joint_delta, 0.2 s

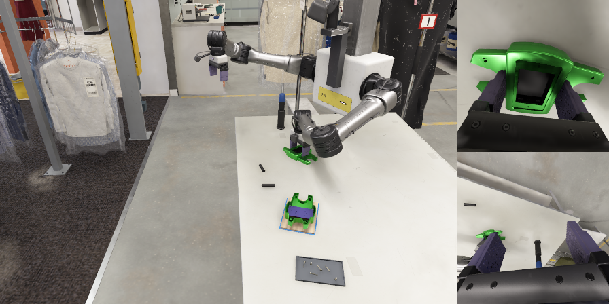R joints 98 53 -71 94 97 -115 43, 518 -342 365, 0 0 -100, 0 -100 0, 94. L joints 76 10 -107 128 67 -84 -57, 261 -21 28, 1 -1 -100, -5 100 -1, 73. Torso joints 251. Base. Camera 1278 1079 878, -42 -75 -50, -86 50 -3

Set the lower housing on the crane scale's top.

R500499500499500500500500 L525509528520537486505492 B500500500
